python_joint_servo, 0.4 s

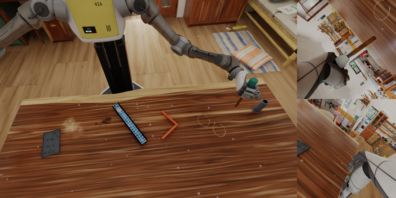R joints 18 68 -26 87 65 -44 9, 628 -586 98, 0 0 -100, 100 9 0, 24, tips 15 23 122, 17 79 123, 7 47 80, -11 44 71. L joints 1 39 32 93 69 -27 -121, 597 765 261, 69 72 0, -72 69 0, 0, tips 22 -63 116, 21 -39 75, 6 -39 74, -10 -35 68. Torso joints 765. Base. Camera 954 204 869, -56 4 -83, 11 99 -2
right.servo_j([0.311, 1.190, -0.458, 1.512, 1.126, -0.775, 0.158])
right.gripper.move(0.024)
right.move_thumb(0.015, 0.023, 0.122)
right.move_index(0.017, 0.079, 0.123)
right.move_middle(0.007, 0.047, 0.080)
right.move_ring(-0.011, 0.044, 0.071)
left.servo_j([0.015, 0.682, 0.559, 1.631, 1.196, -0.466, -2.106])
left.gripper.move(0.000)
left.move_thumb(0.022, -0.063, 0.116)
left.move_index(0.021, -0.039, 0.075)
left.move_middle(0.006, -0.039, 0.074)
left.move_ring(-0.010, -0.035, 0.068)
torso.move(0.765)
base.move(0.000, 0.000, 0.000)

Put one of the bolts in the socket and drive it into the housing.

right.servo_j([0.312, 1.188, -0.459, 1.505, 1.129, -0.773, 0.153])
right.move_ring(-0.011, 0.043, 0.071)
left.servo_j([0.016, 0.681, 0.559, 1.636, 1.186, -0.473, -2.093])
left.move_thumb(0.024, -0.071, 0.111)
left.move_index(0.021, -0.046, 0.059)
left.move_middle(0.006, -0.049, 0.063)
left.move_ring(-0.011, -0.043, 0.054)
